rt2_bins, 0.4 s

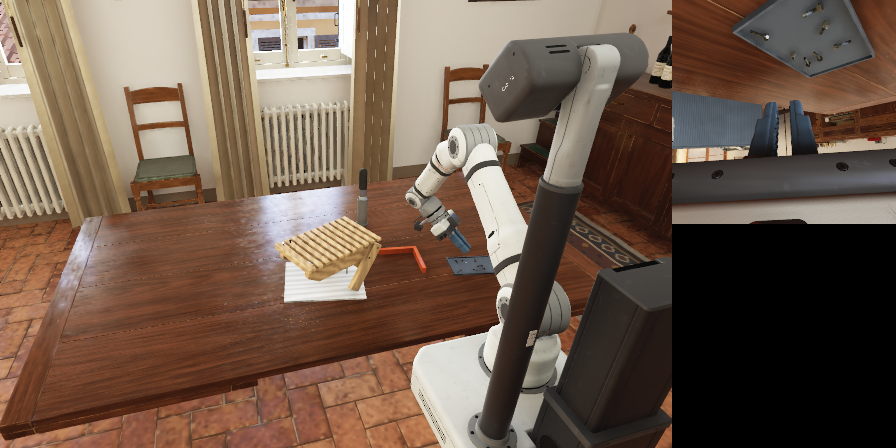R 531 -146 87, -55 -53 -65, 70 -71 -1, 10. Base. Camera -505 575 874, 83 -23 -50, -27 -96 0

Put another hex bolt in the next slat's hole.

0 119 106 91 115 139 134 231 128 128 128
